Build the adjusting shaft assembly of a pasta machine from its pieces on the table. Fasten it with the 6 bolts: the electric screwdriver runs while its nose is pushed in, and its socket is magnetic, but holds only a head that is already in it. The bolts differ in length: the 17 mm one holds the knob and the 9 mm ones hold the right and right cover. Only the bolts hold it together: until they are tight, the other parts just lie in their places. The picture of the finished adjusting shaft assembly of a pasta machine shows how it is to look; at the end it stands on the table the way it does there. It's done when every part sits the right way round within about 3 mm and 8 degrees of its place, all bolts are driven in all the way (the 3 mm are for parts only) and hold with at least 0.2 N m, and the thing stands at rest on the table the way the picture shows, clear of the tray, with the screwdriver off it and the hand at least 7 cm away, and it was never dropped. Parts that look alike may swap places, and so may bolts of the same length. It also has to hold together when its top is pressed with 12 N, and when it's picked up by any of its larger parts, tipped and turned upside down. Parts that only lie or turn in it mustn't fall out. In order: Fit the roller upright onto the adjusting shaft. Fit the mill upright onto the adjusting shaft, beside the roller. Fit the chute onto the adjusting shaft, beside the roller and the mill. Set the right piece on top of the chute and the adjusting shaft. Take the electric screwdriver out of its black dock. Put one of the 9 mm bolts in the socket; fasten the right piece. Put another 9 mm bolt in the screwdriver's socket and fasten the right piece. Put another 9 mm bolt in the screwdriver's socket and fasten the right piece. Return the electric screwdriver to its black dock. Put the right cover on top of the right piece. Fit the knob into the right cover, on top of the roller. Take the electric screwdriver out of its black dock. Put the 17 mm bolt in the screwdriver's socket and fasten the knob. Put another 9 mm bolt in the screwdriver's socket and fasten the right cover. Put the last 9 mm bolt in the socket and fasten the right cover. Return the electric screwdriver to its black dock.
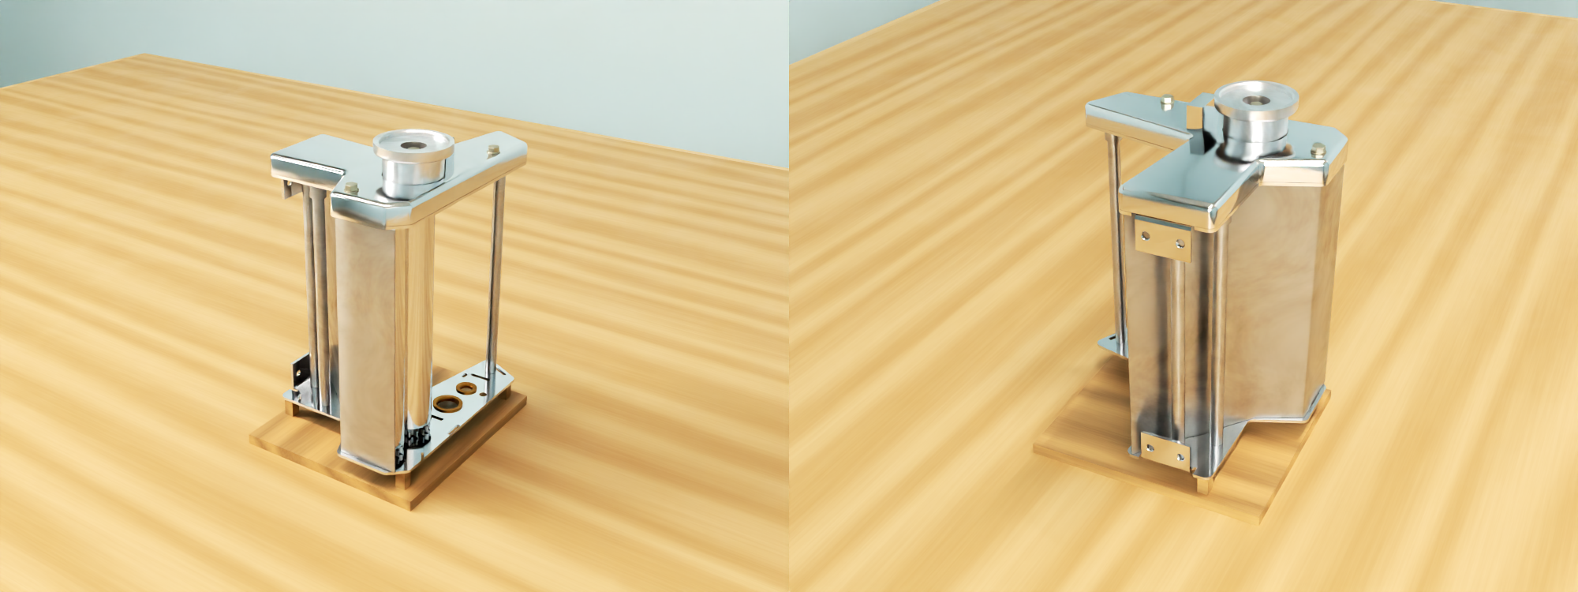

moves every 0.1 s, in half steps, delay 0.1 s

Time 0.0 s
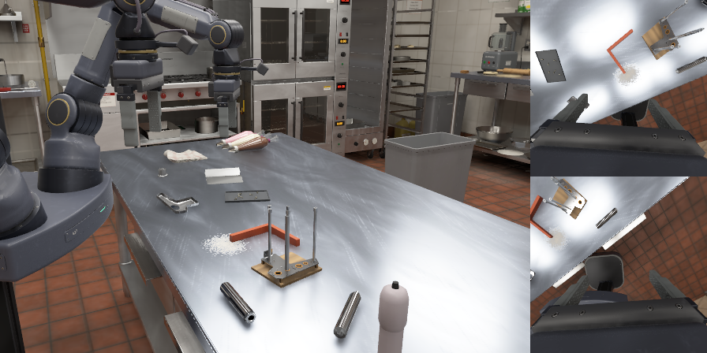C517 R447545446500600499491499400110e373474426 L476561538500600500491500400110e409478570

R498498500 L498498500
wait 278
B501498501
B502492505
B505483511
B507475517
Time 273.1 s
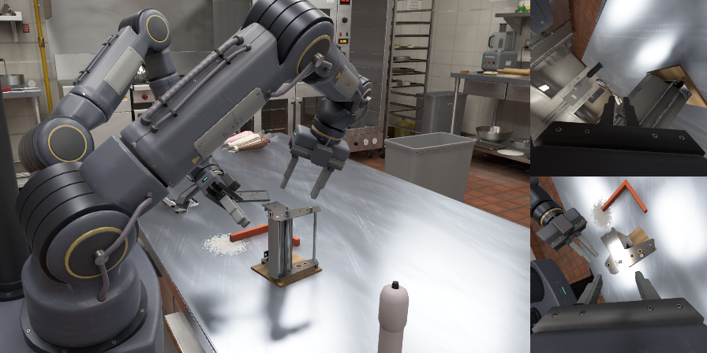C517 R515580479464592516593534512059e506502401 L488600483554542427542562566013e432501522

R476498530498472474500
R478500532498474476500
R476504532496474476500
R474508534496472476500
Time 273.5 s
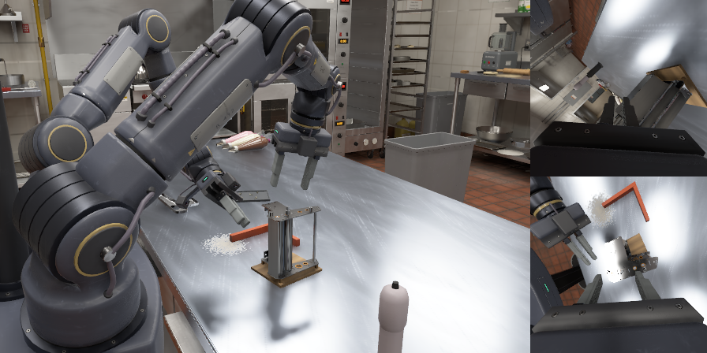C517 R511580486479597509594518530059e500500408 L488600483554542427542562566013e432501522

R476520530494472476500
R482534525494472476500
R487546517495476480500
R492554507495484486500
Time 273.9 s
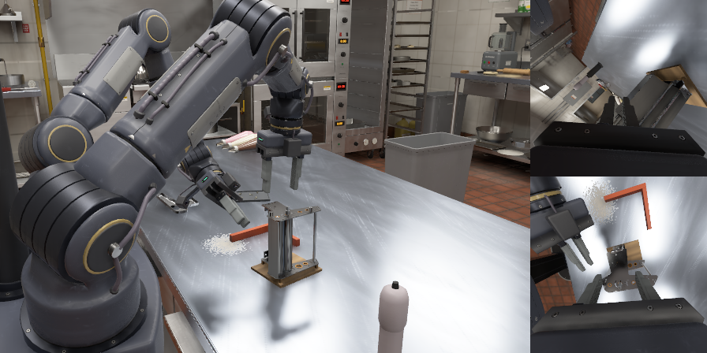C517 R507585492494600502588504548059e494501418 L488600483554542427542562566013e432501522

R498546500497490492500
hold
hold
hold
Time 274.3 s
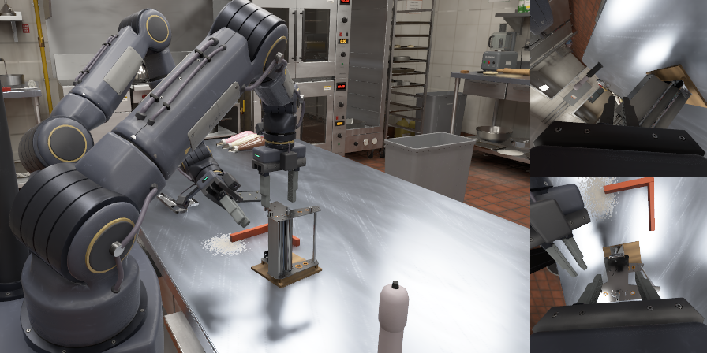C517 R507593493499600500585501553059e493503422 L488600483554542427542562566013e432501522

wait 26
R498502496
R498512496
R498520496
R500522496
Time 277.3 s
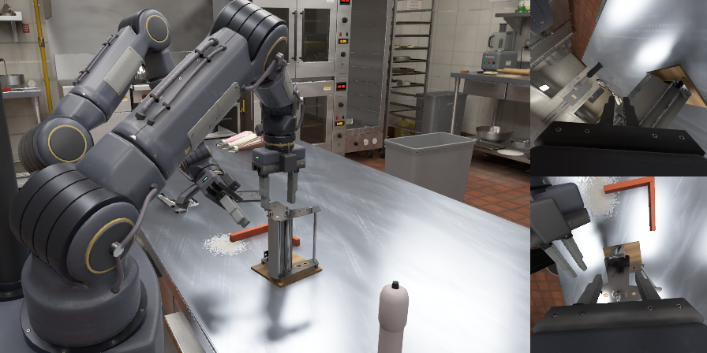C517 R506594493499600500585501553059e493504422 L488600483554542427542562566013e432501522

R500516496
hold
hold
R500498498500500500460
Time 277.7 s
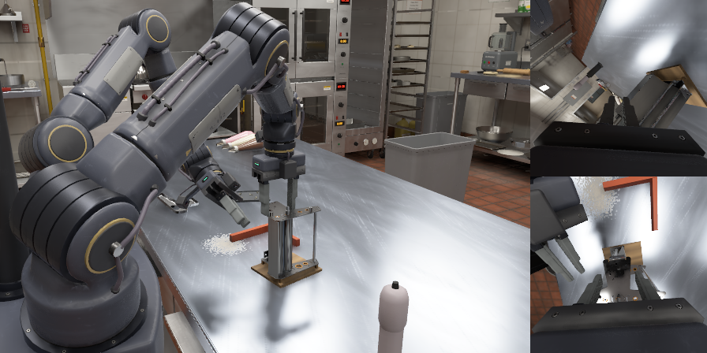C517 R506597493499600500585501553059e494505423 L488600483554542427542562566013e432501522

R500498498500500500460
R498498498500500500460
hold
R500498496500500500460
R500498498500500500490
R500498498500500500490
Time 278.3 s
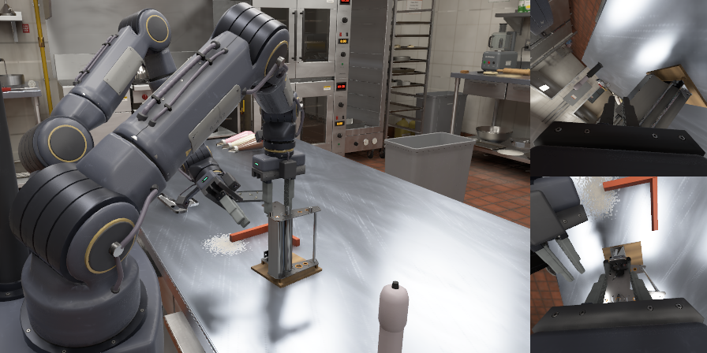C517 R506597493499600500585501553042e494505423 L488600483554542427542562566013e432501522

R498498498500500500490
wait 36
R500500496500496500500
R498502496500490500500
R498506496500490500500
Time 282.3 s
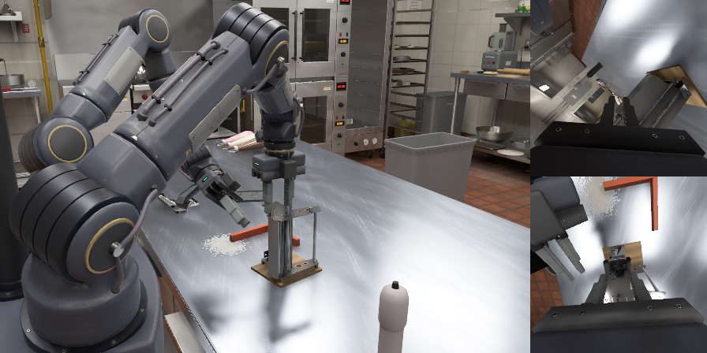C517 R506597493499600499584501554042e494505423 L488600483554542427542562566013e432501522

hold
R498506496500498500500
R498506496500496500500
hold
